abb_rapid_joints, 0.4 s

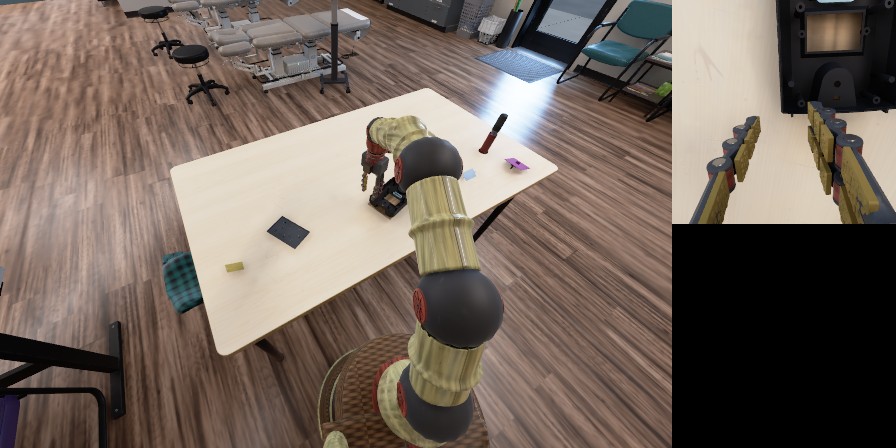R joints 4 29 35 56 0 61 -132, 738 -51 91, -1 -1 -100, -79 -61 1, 49. Torso joints 111. Base. Camera 52 186 833, 58 -8 -81, -13 -99 0
MoveAbsJ [4.4,28.5,35.2,55.9,-0.1,60.5,-131.8], vmax, fine, tool0;
g_MoveTo 49.3;
Set_torso [111.0];
Set_base [0.0,0.0,0.0];

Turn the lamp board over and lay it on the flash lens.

MoveAbsJ [4.6,28.6,35.1,55.8,0.1,60.6,-132.2], vmax, fine, tool0;
Set_base [-6.2,23.5,0.1];
